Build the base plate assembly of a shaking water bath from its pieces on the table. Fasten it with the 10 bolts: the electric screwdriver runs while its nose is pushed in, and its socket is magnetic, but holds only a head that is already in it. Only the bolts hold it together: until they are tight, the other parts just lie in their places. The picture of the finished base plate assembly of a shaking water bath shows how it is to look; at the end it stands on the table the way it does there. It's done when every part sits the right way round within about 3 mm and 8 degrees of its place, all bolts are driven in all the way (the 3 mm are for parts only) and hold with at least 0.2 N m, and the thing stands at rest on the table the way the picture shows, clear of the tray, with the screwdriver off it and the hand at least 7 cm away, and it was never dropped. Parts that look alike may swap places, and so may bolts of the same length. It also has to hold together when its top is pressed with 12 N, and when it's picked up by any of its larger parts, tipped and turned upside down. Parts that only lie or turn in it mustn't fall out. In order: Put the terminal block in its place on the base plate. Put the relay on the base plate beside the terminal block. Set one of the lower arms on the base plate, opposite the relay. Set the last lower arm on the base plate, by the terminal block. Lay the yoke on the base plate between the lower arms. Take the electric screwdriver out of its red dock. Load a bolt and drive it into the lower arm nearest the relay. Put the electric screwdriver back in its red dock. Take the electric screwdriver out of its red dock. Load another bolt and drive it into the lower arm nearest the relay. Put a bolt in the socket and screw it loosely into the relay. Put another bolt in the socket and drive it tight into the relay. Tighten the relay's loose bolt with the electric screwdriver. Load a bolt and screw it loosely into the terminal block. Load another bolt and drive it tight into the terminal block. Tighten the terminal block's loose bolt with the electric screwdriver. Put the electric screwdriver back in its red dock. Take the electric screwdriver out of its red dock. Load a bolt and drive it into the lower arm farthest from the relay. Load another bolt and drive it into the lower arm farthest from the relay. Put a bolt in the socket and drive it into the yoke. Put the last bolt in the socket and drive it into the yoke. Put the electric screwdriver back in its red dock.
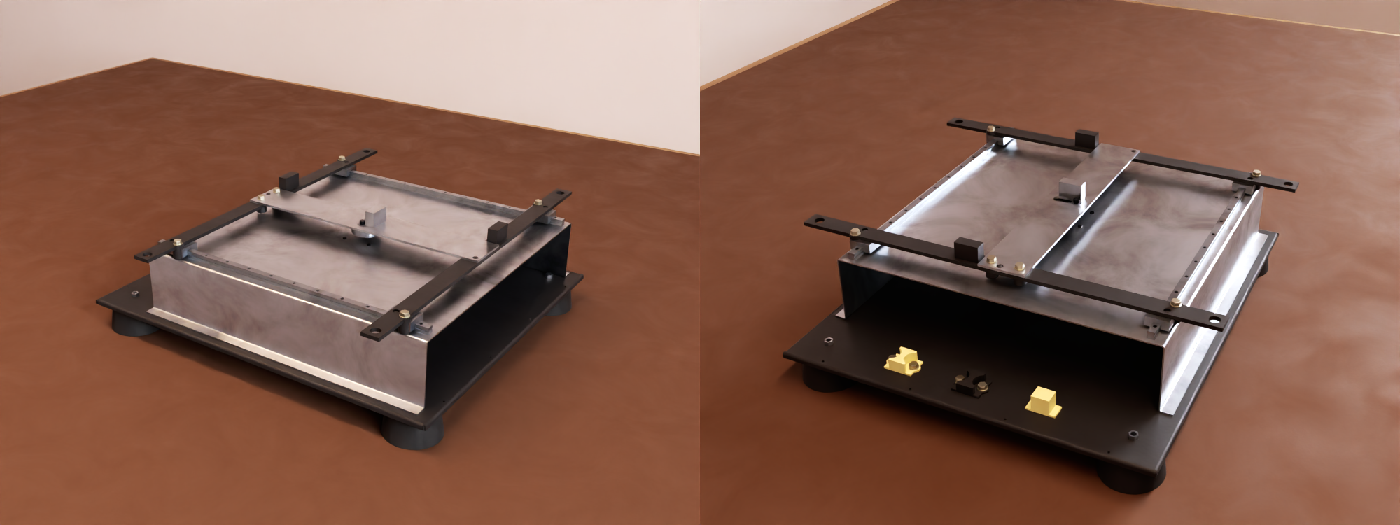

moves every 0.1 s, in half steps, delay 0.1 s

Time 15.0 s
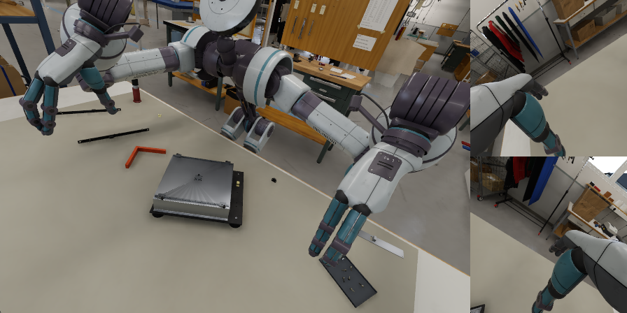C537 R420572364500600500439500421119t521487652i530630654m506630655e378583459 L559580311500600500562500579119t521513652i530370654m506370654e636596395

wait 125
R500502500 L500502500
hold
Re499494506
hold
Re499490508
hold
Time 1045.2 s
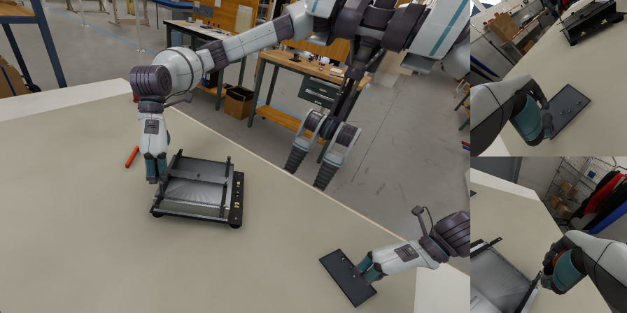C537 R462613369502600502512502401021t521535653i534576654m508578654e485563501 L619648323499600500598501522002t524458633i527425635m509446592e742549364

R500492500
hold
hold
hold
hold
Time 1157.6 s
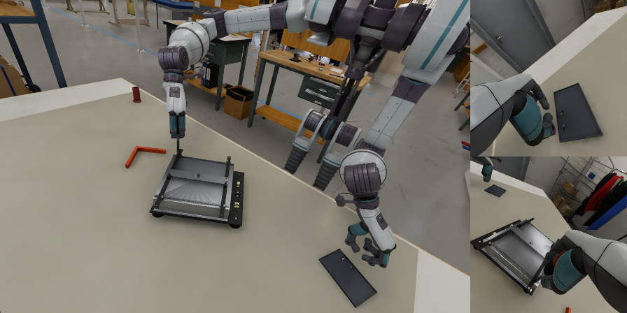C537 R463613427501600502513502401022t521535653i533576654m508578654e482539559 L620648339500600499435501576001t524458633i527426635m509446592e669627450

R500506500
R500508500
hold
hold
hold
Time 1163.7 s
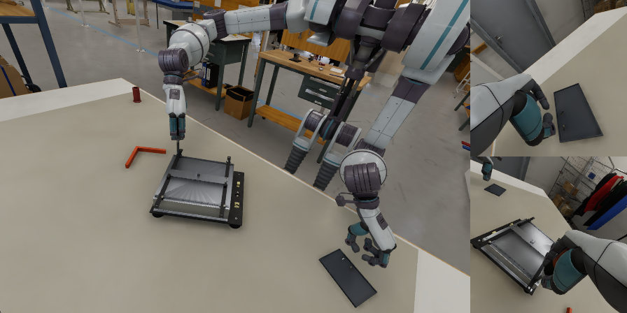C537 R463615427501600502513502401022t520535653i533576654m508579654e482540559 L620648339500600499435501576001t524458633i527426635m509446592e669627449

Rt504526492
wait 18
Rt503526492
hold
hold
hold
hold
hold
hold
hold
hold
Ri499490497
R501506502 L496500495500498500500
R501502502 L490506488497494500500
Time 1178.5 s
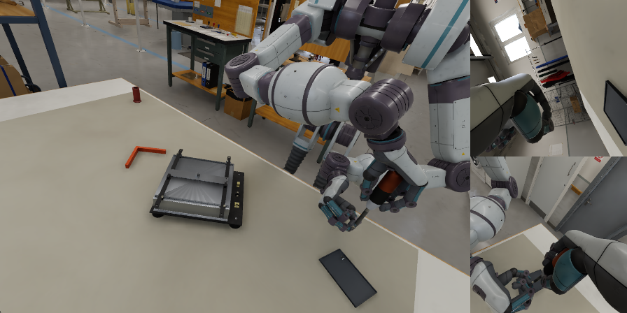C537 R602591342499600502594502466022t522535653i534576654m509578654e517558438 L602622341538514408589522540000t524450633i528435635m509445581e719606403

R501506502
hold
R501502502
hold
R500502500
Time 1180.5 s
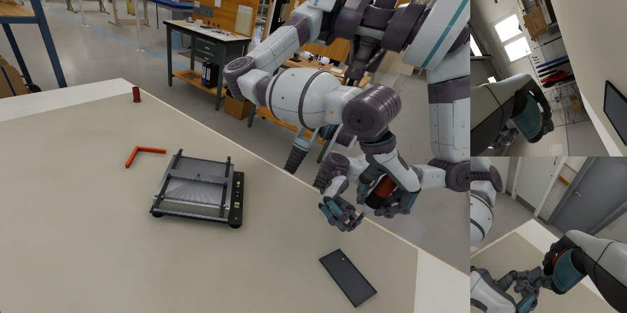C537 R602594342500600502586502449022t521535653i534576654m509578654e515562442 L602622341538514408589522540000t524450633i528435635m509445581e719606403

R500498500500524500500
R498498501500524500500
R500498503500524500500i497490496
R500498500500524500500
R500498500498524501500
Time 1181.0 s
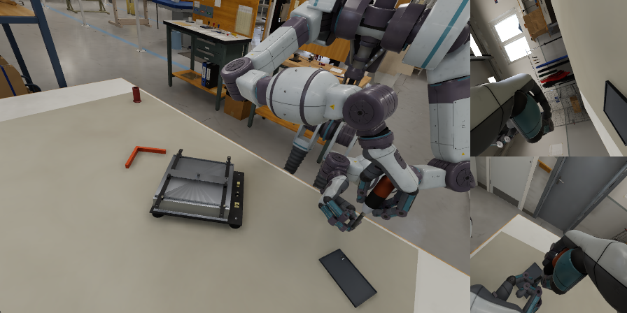C537 R602594342500600503572502430022t521535653i534576654m508578654e514563445 L602622341538514408589522540000t524450633i528435635m509445581e719606403

R500498500498524501500
R502498499500524500500
R500500500500524500500
R501500502500524500500
R501498502498524501500
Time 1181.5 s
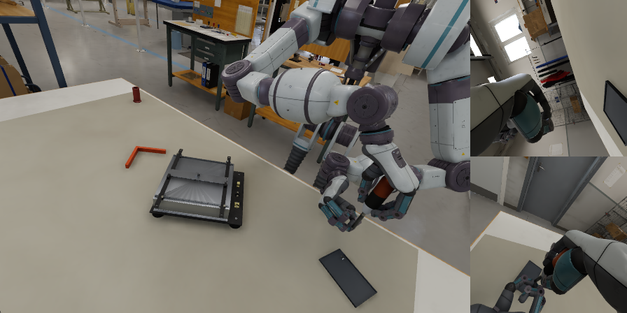C537 R602595342501600502554502416022t521535653i534577654m508578654e514566446 L602622341538514408589522540000t524450633i528435635m509445581e719606403

R500498500498524501500
R500500500500524500500
R500500500500524500500
R500498500500524500500
R501498502500522500500
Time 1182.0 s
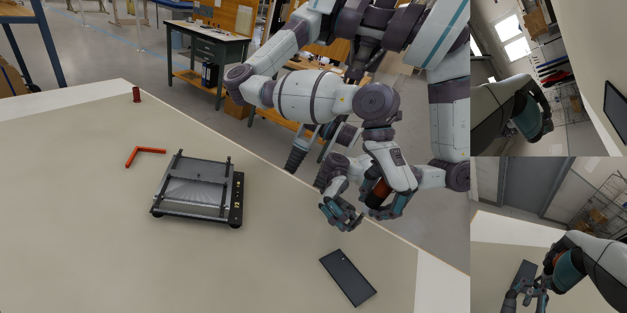C537 R602595342502600502533501405022t521535653i534577654m508578654e516569447 L602622341538514408589522540000t524450633i528435635m509445581e719606403

R501498502500522503500
R501498502500524503500
R502498499500524500500
R500498500500524500500
R500500500501524502500i498490497
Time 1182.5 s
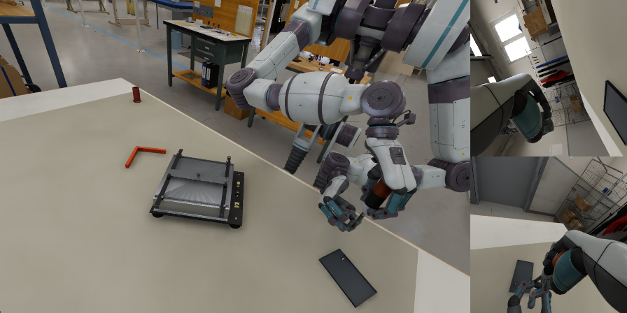C537 R602594342502600502511501401022t521535653i533577654m508578654e519572446 L602622341538514408589522540000t524450633i528435635m509445581e719606403

R501500502500524500500
R501498502500524500500
R500498500500524503500
R500498500500524503500 L500498500
R500498500500524500500
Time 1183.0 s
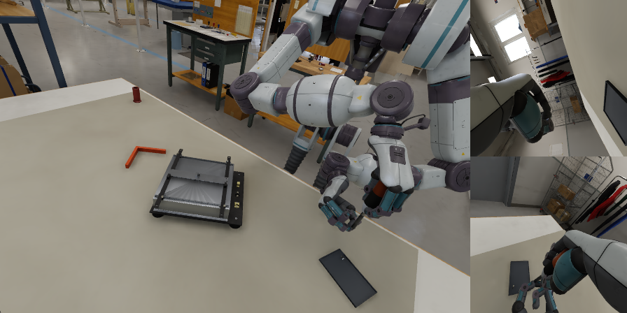C537 R602594342502600501487501401022t521535653i533577654m508578654e524575445 L602622341538514408589522540000t524450633i528434635m509445581e719606403

R500500500500524500500
R500500500501524502500
R500498500501524502500
R502498499501524502500
R500498500501522502500
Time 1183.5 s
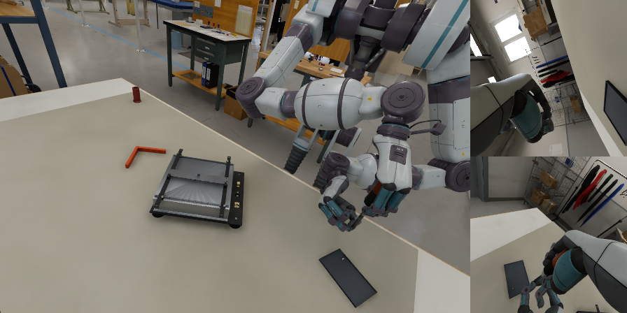C537 R602594342503600500465501406022t521535653i533577654m508578654e529577442 L602622341538514408589522540000t524450633i528434635m509445581e719606403

R501498502500514500500
hold
hold
hold
R500498500e604600534
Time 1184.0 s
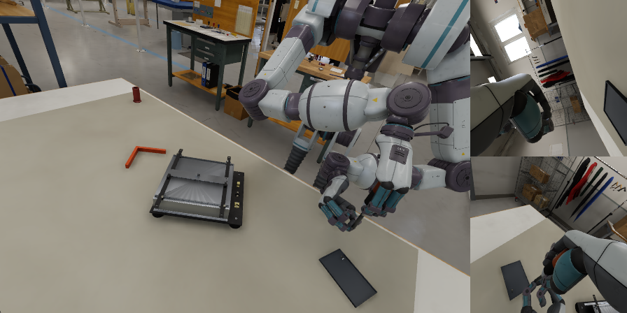C537 R602594342503600500457501410022t521535653i533577654m508578654e533579441 L602621341538514408589522540000t524450633i528435635m509445581e719606403

Lt500498499i500501499
Lt501500500i500501500
L500496500t500501500i500499500
R497498500500500503500
R497502500 Lt500502500i500498500
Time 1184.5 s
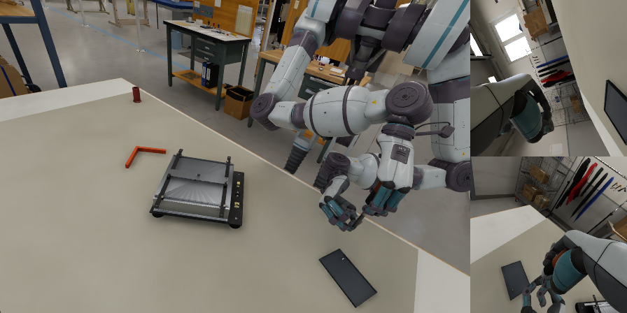C537 R602594342503600500457501410022t521535653i533577654m508578654e546591445 L602621341538514408589523540000t524451633i528434635m509445581e719606403

hold
Lt500504500i499496500
Lt500506500i499493500m500501504
Lt500505500m500500507
Lm500500508
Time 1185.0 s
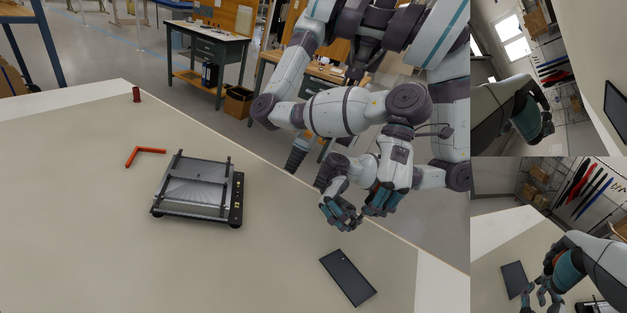C537 R602595342502600500457501410022t521535653i533577654m508578654e546591445 L602622341538514408589523540000t524456633i527428635m509446583e719606403

Lm500500507
Lm500500505
hold
Lm500500502
R500496500t501525492
R500490500
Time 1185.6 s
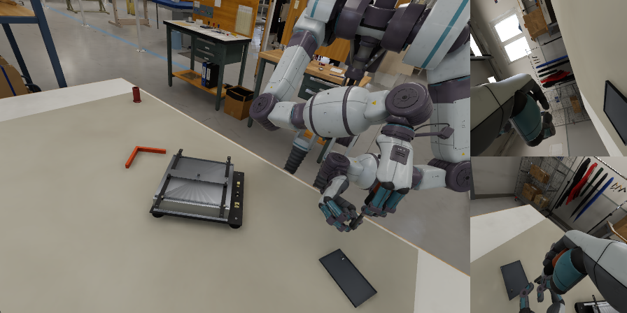C537 R602595342502600500457501410022t521535653i533577654m508578654e546591445 L602622341538514408589522540002t524458633i527426635m509446592e719606403

R498482501
R500470503
R500462503e481470479
R503460500e465454472
R500468500e467456475
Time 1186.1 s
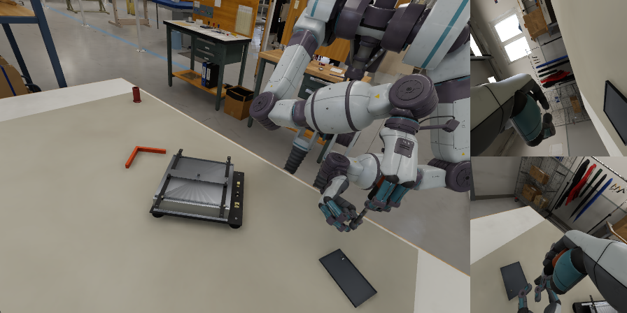C537 R602589342502600500457501410022t521535653i533577654m508578654e544588443 L602622341538514408589523540002t524458633i527426635m509446593e719606403

R500482500
hold
hold
R500498500i499490497
hold
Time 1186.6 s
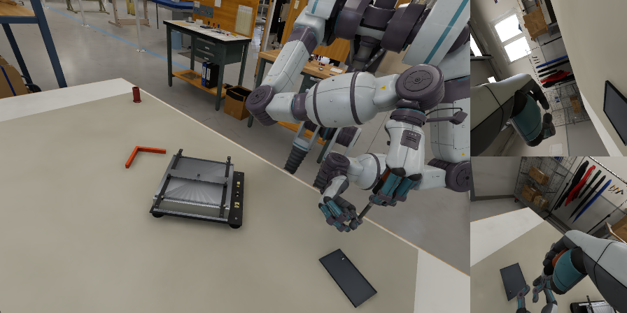C537 R602585342502600500457501410022t521535653i533577654m508578654e540582439 L602622341538514408589522540002t524458633i527426635m509446593e719606403

hold
hold
hold
hold
hold
hold
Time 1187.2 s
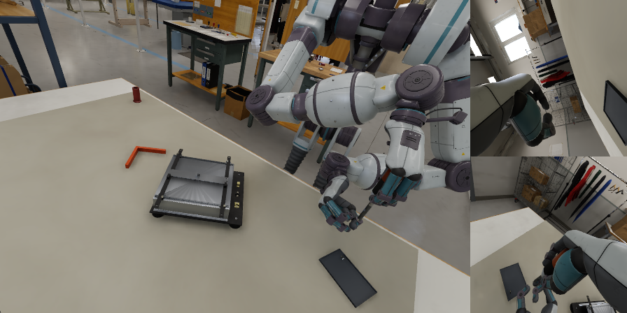C537 R602585342502600500457501410022t521535653i534576654m508578654e540582439 L602622341538514408589522540002t524458633i527426635m509446593e719606403

hold
hold
hold
hold
hold
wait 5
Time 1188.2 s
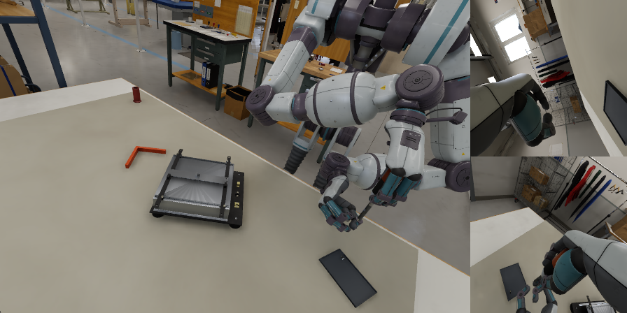C537 R602585342502600500457501410022t521535653i534576654m508578654e540582439 L602622341538514408589522540002t524458633i527426635m509446593e719606403

hold
R500496500e493494498 L500502500
R500484500e481476489 L500510500
R497470503e468456482 L502520499504502499500
R482462509500496500500e442440488 L504520499513510497500
R464466522500490500500e413432506 L507516497522516495500
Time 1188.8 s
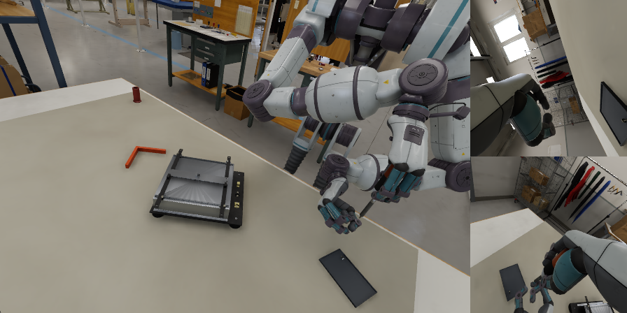C537 R601581342502600500457501410022t521535653i534576654m508578654e536577437 L602625341537516408590521539002t524458633i527426635m509446593e719606403

R436488536502484499500e384428537 L509514498528520493500
R417510546502478499500e376442569 L507510499528520493500
R408522551500476497500 L507510499528520493500
R409524553500476497500e412498601 L507512497531520493500e540446455
R409526553502476499500e430512608 L509510495531520493500
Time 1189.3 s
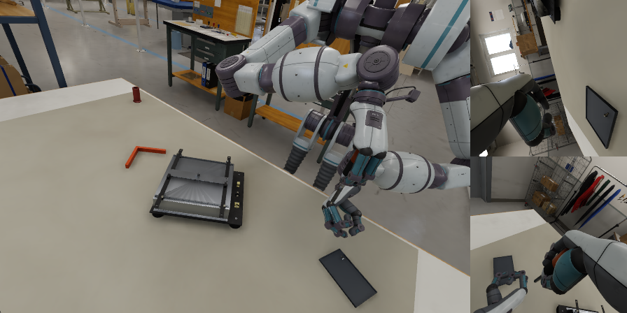C537 R585581352502600500472501404022t521535653i534576654m509578654e509563450 L603629340523534409596508527002t524458633i527426635m509446593e730596396

R409522550502476499500 L509508492529520495500
R410526551502476499500 L509510492529520495500
R408526551500476500500 L509512495531520493500
R406528550502476499500 L509512495531520493500
R407526547502476499500 L508512494531520493500
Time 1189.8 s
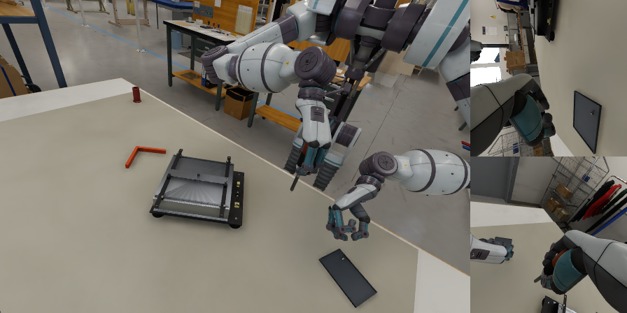C537 R558589367501600501497501400022t521535653i534576654m509578654e492564480 L605633339508559420600495507002t524458633i527426635m509446593e739580384

R410524544500476500500 L507512492531520493500
R411522546500478500500 L507512492531520493500
R409520550502478499500e468466595 L508512491531520493500
R407522554502476499500 L508514491531520493500
R409524553500476500500 L507514489531520493500
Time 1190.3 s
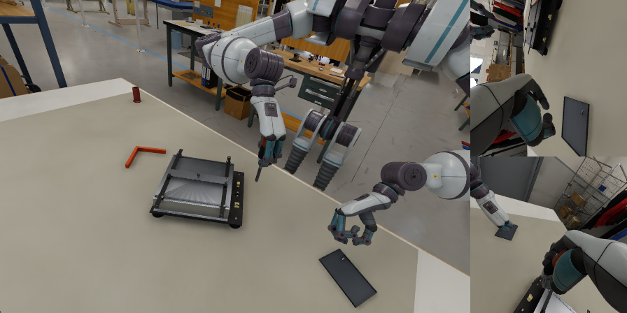C537 R533596380501600502519501402022t521535653i534576654m509578654e482558506 L607638339499578438598489486002t524458633i527426635m509446593e742563373

R414528549502478499500 L507516489531520493500
R424530543502480499500 L507514489531520493500
R438530535500484500500 L507514489531520493500
R465534520500490500500 L505514491531520493500
R488534507 L505514491531520493500
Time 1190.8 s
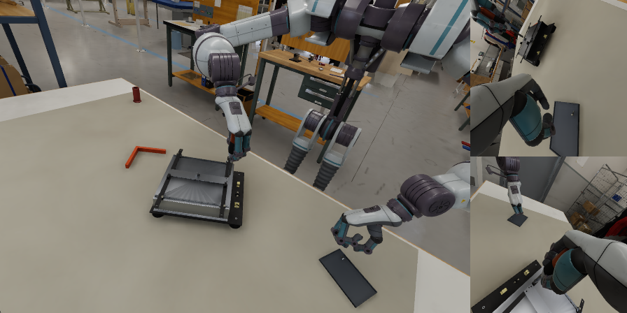C537 R513604392501600502537501407022t521535653i534576654m509578654e479552525 L609642338495592461593490464002t524458633i527426635m509446593e740551363

R501524502 L504516489531520493500
R502512499 L504518489529520492500
R502504499 L505518491529520492500
L504516492528520493500
Rt502525492 L502512493523518494500
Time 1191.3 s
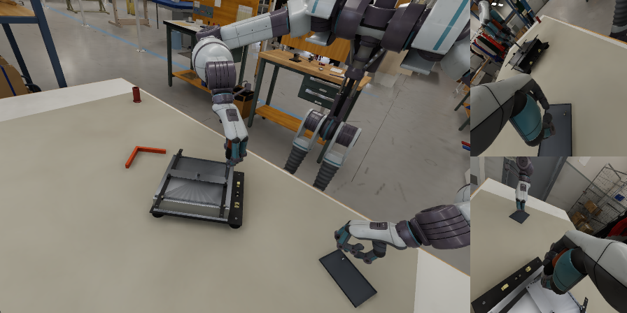C537 R513609393501600502538501407022t521535653i534576654m509578654e480554526 L610646336497599488584496446002t524458633i527426635m509446593e732552359

L502510496519512495500
L502508499512506496500
Le489500493
hold
L502498499500500500500
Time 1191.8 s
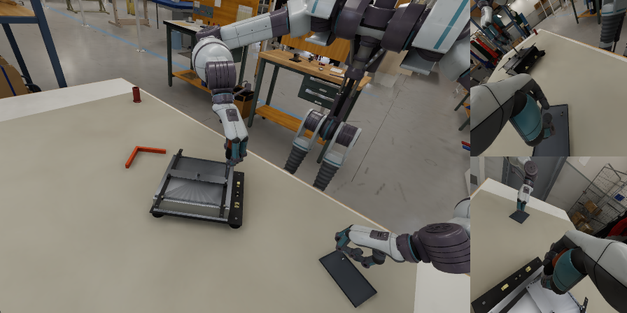C537 R513609393501600502538501407022t521535653i534576654m509578654e480554526 L610648336499600500579501439002t524458633i527426635m509446593e726555357

hold
hold
L500502500
Rm500487494
hold
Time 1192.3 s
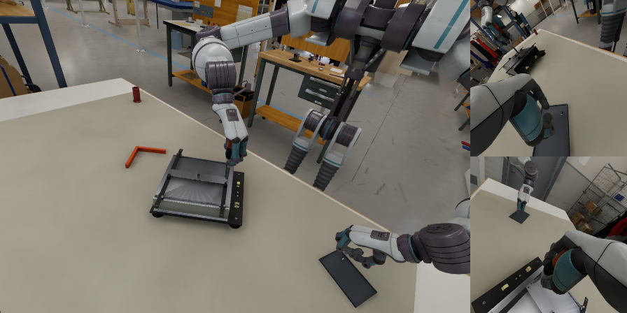C537 R513609393501600502538501407022t521535653i534576654m509578654e480554526 L611648336499600500579501439002t524458633i527426635m509446593e726555356

hold
hold
hold
hold
hold
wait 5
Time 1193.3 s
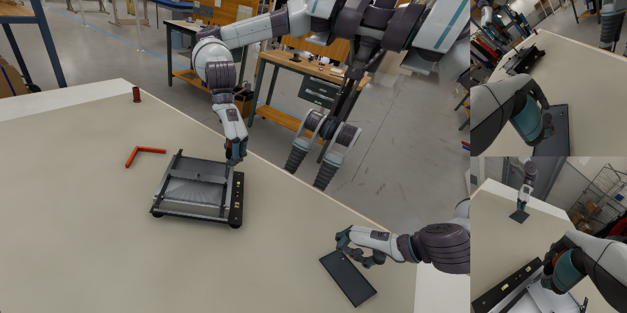C537 R513609393501600502538501407022t521535653i534576654m509578654e480554526 L611648336499600500579501439002t524458633i527426635m509446593e726555356

hold
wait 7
R499500498
R499504498e499496498
R499506498
R497504500t503526492
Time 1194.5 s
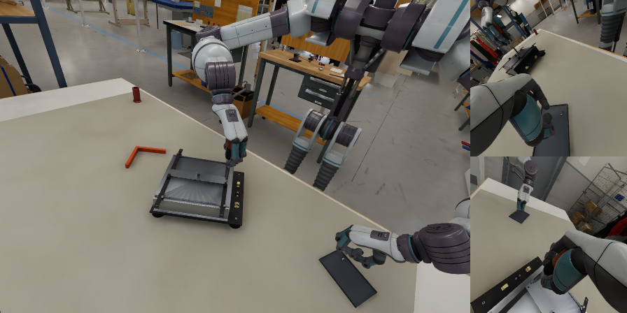C537 R513610392501600502538501407022t521535653i534576654m509578654e480554526 L611648336499600500579501439002t524458633i527426635m509446593e726555356

R500504500
R500502500
R500502500
R501502502
R501502502
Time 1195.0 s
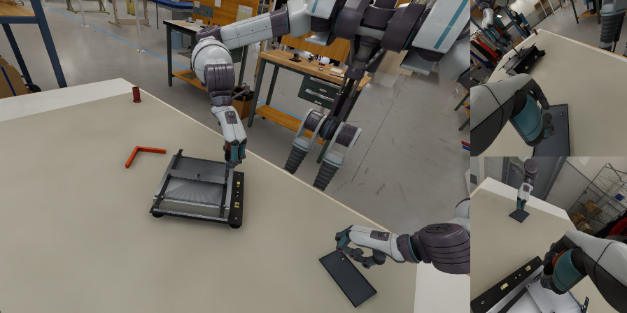C537 R512611392501600502538501407022t522535653i534576654m509578654e480554526 L611648336499600500579501439002t524458633i527426635m509446593e726555356

R500502500t502526492
R500504500
R500492500
R500490500
hold
